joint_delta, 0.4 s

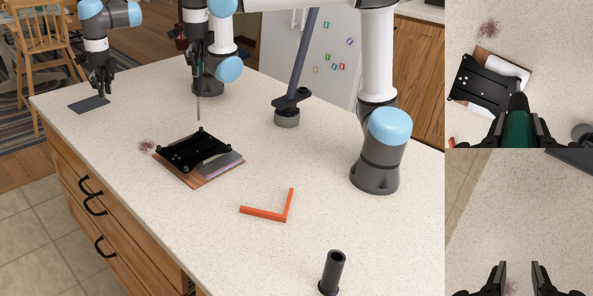R joints -10 4 112 117 90 50, 558 -371 172, 0 0 -100, -87 -50 0, 30. L joints 48 13 84 96 90 -15, 351 -102 287, -1 1 -100, -89 -45 1, 28. Camera 1036 817 761, -54 -62 -57, -76 65 1

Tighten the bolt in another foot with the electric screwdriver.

R500500500500500500500 L498493517511500498472
